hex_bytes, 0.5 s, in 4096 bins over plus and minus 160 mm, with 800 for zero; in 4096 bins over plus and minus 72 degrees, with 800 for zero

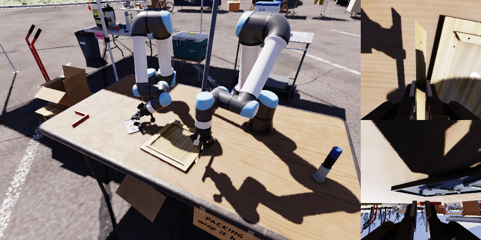R -324 731 1020, -80 57 16, -20 0 -98, 12. L 90 681 674, 1 100 0, -91 1 41, 13. Camera 773, -2 60 80, 100 3 0

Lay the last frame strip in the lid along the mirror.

8007FF800800800800DBE783A669607FE8028FEEA9
